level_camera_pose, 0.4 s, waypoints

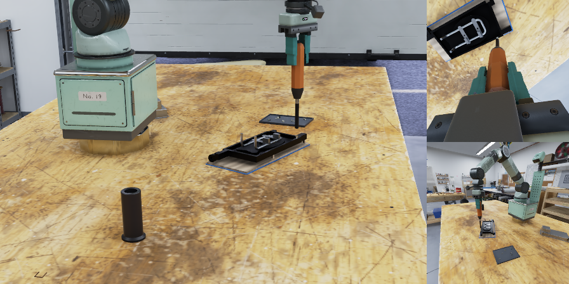R 214 321 1737, 1 100 -1, 80 0 60, 32. Camera 570, -1 30 95, 100 2 0
R554580684501600499580500560032

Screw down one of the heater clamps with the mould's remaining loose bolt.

R554585684500600499579500561001
